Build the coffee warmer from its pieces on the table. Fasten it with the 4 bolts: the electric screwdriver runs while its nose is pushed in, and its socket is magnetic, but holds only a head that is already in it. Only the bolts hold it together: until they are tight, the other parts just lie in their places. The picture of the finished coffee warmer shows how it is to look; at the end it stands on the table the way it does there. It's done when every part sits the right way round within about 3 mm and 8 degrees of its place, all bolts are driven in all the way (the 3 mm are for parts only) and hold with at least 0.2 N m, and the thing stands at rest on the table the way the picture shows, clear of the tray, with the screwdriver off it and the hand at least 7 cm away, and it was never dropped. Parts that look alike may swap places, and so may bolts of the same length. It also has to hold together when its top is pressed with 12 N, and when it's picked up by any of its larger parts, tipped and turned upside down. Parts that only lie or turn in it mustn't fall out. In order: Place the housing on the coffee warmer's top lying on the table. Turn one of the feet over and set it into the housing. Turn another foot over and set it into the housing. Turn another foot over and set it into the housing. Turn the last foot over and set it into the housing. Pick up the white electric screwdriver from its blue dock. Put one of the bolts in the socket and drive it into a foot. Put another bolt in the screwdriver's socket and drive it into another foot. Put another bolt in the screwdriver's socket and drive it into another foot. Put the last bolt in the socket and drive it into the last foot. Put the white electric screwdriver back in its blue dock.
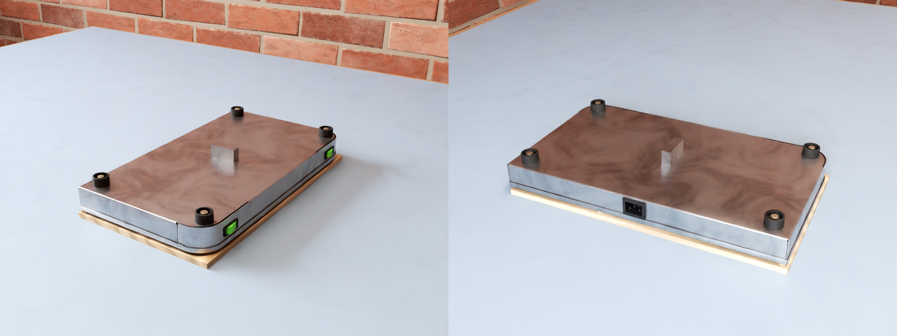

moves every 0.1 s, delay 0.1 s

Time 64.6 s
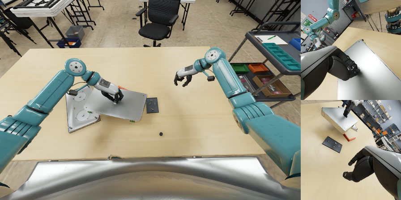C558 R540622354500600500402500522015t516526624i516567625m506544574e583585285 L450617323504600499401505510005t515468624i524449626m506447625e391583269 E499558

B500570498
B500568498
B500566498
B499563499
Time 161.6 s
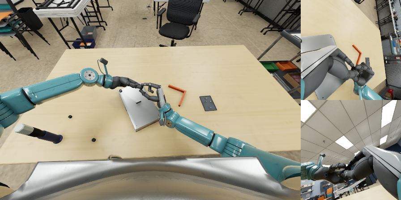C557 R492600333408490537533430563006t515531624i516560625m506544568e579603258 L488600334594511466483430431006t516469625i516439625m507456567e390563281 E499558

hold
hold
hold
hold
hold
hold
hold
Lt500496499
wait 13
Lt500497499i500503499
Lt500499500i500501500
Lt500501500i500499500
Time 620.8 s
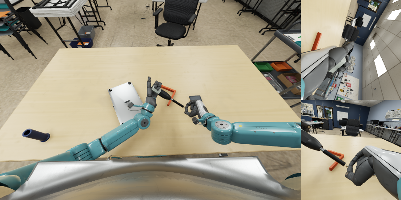C558 R550632317451580535542486590000t518539606i519551608m507545563e626567259 L515597337550422537488451413000t566406580i522462574m505464572e436610253 E499558

R498500501
hold
R499499500
R499499500
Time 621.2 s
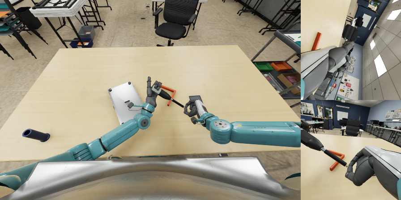C558 R550632317452580535542486590000t518539606i519551608m507545563e625567260 L515597337550422537488451413000t566406580i522462574m505464572e436610253 E499558

R499499501499500500500
R499500501498499501500
R499500501496498502500
R500500500494497502500
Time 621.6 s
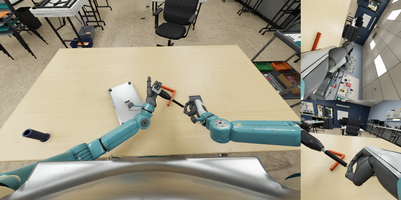C558 R549632317451580534541487590000t518539606i519551608m507545563e625567260 L515597337550422537488451413000t566406580i522462574m505464572e436610253 E499558

R500500501492496503500
R500500501491495504500
R500500501491496504500
R500499501491496503500
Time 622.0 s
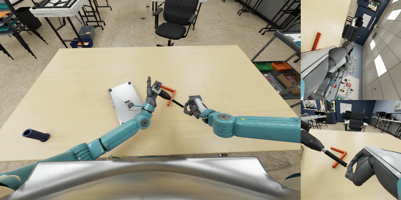C558 R549632317446581522537499593000t518539606i519551608m507545563e627563260 L515597337550422537488451413000t566406580i522462574m505464572e436610253 E499558

R500499501492495503500
R500499501492495503500
R500500501491496503500
R500500501491496503500e500489507
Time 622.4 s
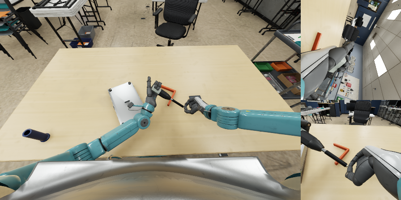C558 R549632317441580509530512595000t518539606i519551608m507545563e628559260 L515597337550422537488451413000t566406580i522462574m505464572e436610253 E499558

R499500500491495504500
R499500500491495504500
R500500501491495503500
R500500501491496503500
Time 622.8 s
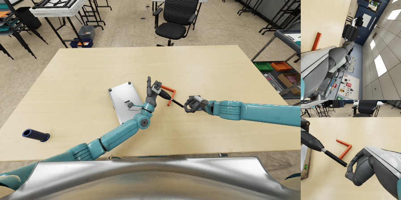C558 R549632317437577494523526594000t518539606i519551608m507545563e628555263 L515597337550422537488451413000t566406580i522462574m505464572e436610253 E499558

R499500501491496503500
R499500500492495503500
R500499501492495503500
R500500501491496503500
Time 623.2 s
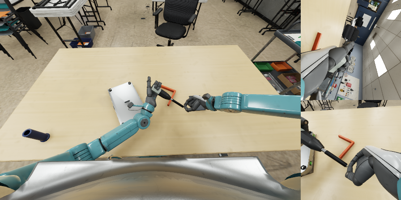C558 R548632316434573481516538591000t518539606i519551608m507545563e627550267 L515597337550422537488451413000t566406580i522462574m505464572e436610253 E499558

R500500502491496503500e493491513
R500500501491496503500
R500500501491496504500e496502507
R499501501491495504500
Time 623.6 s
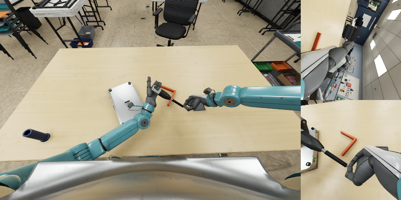C558 R549632317432566468508550586000t518539606i519551608m507545563e625547272 L515597337550422537488451413000t566406580i522462574m505464572e436610253 E499558

R499501500491495503500 Lm500498493
R499499500491495503500t501507497
R500501499491495503500
R500501500491496504500
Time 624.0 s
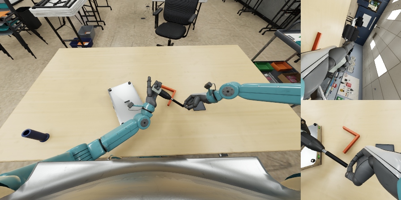C558 R547628317432558455500561579000t518539606i519551608m507545563e622545274 L514593337550422537489451413000t566406580i522462574m505464572e435607253 E499558

R500501500491496504500t501505498i502491493
R500501500491496503500t500503499i501494495m500500501
R500501500492495503500t500501499i501496496m500500503
R500501500492495503500m500499504
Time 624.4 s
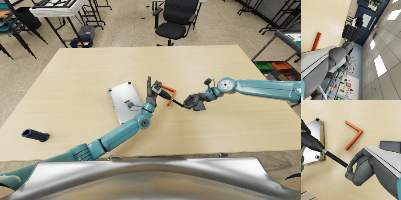C558 R548631316432548444492571570000t518539606i519551608m507545563e621552276 L515597337550422537488451413000t566406580i522462574m505464572e437610253 E499558

R500501500491496503500m500499504
R500500500491496504500i501496497m500500503
R500500501491496504500m500500502
R499501501491495503500t500503500
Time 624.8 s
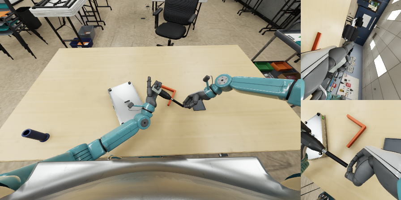C558 R548631316434536435483578560000t519538606i519551607m507544567e617556280 L515596337550422537488451413000t566406580i522462574m505464572e437610253 E499558

R499501501492496503500t500503499i501495496
R499501500493496503500t500504499
R500500499494497502500i501494496m500500499
R500500500496498501500t500505498i501493495
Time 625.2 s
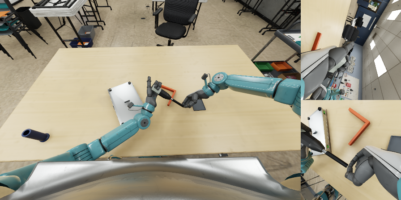C558 R548631315437525427476584549000t518538606i519551608m507544568e612559284 L515596337550422537488451413000t566406580i522462574m505464572e437610253 E499558

R500500500498499501500m500501498
Rt500506497i501492494
Rt501508496i498495497m500501498 Lm500497493
Rt501509496
